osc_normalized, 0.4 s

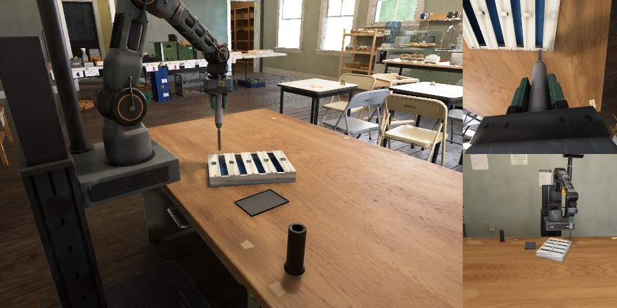R 433 67 246, 0 1 -100, -96 27 0, 30. Base. Camera -169 -914 514, 52 77 -38, 83 -56 -2

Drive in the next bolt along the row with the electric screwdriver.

[0.170, -0.097, -0.035, 0.000, 0.000, 0.000, 0.97, 0.000, 0.000, 0.000]
